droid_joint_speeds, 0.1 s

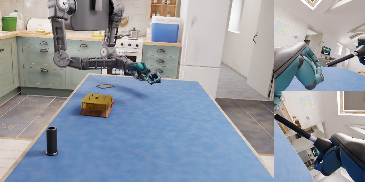R joints 13 12 -52 95 -63 -50 48, 570 -18 185, 76 -29 -58, 64 46 61, 0, tips 14 33 123, 19 39 121, 6 42 77, -10 38 74. L joints -13 -4 0 90 127 -24 -85, 527 127 123, 64 -67 -37, -73 -39 -56, 0, tips 18 -39 106, 19 -50 108, 6 -44 66, -10 -42 59. Torso joints 608. Base. Camera 1514 -1296 567, -60 75 -28, 77 64 6

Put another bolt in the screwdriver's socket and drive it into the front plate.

[0.00, 0.00, 0.00, 0.00, 0.00, 0.00, 0.00, 1.00, 0.000, 0.000, 0.000, 0.009, -0.002, -0.015, 0.000, 0.000, 0.000, 0.000, 0.000, 0.000, 0.00, 0.00, 0.00, 0.00, 0.00, 0.00, 0.00, 1.00, 0.000, 0.000, 0.000, 0.000, 0.000, 0.000, 0.000, 0.000, 0.000, 0.000, 0.000, 0.000, 0.000, -0.029, 0.014, -0.12]
